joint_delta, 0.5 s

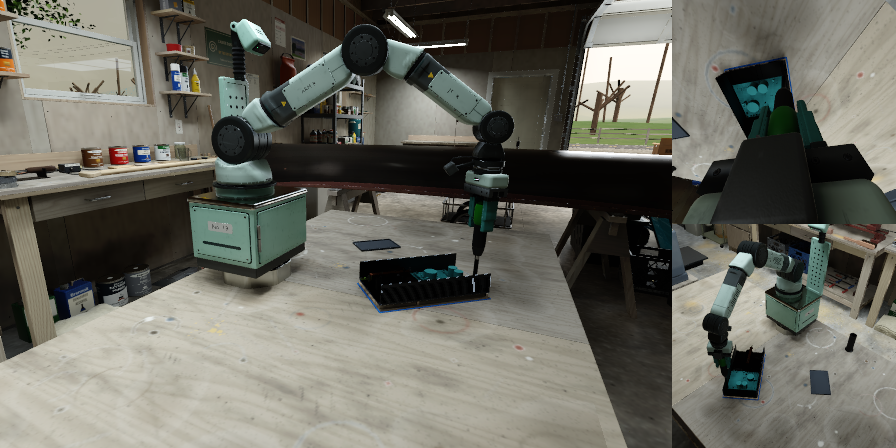R joints -9 52 8 74 -8 55 -20, 577 113 193, 0 -1 -100, 64 -77 0, 36. Camera 613 -800 418, -40 88 -26, 91 42 1

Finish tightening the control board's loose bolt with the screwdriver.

R500446506524507527504464
